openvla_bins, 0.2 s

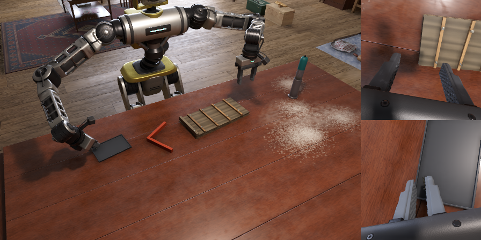R -356 97 1186, 24 27 93, 83 44 -34, 15. L 300 -185 1311, 1 76 65, -90 28 -32, 60. Base. Camera 880, -1 -76 -65

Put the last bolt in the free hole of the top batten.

129 131 131 128 128 128 35 128 128 128 128 128 128 139 128 128 128
